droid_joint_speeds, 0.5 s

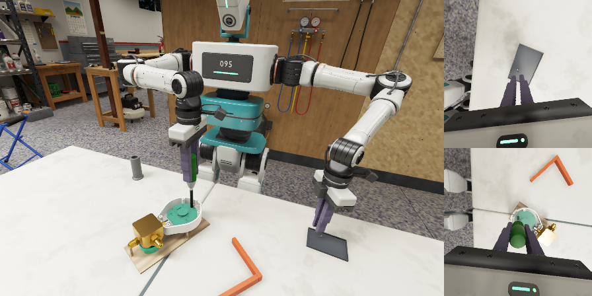R joints 87 5 -88 75 -93 91 -21, 482 25 188, -1 0 -100, 100 2 -1, 33. L joints 83 75 -109 103 -98 66 145, 392 417 52, 0 0 -100, 91 42 -1, 10. Torso joints 391. Base. Camera 933 280 540, -84 -30 -45, -36 93 4

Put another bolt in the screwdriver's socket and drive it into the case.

[-0.01, 0.01, 0.00, 0.01, -0.01, -0.01, 0.00, 1.00, 0.00, 0.00, 0.00, 0.00, 0.00, 0.00, 0.00, 0.92, 0.000, 0.000, 0.000, 0.000]
